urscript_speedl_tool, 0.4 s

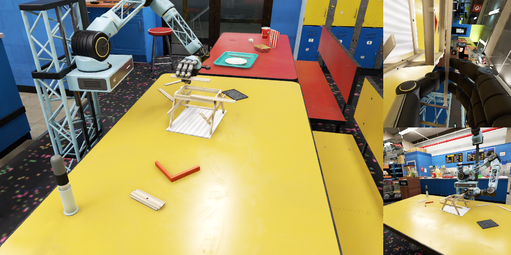R -45 533 1490, -34 14 -93, -4 -99 -13, 1, tips 0 -15 176, 30 10 177, 0 10 178, -30 10 178. Base. Camera 729, 0 49 87, 100 1 0

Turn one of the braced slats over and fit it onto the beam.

speedl(in_tool([0.143, 0.094, 0.054, 1.40, 0.00, 0.00]), a=5)
rq_move(255)
set_thumb([0.000, -0.003, 0.001])
set_index([0.000, 0.002, 0.002])
set_middle([0.000, 0.000, 0.000])
set_ring([0.000, 0.000, 0.000])
set_base([0.000, 0.000, 0.000])
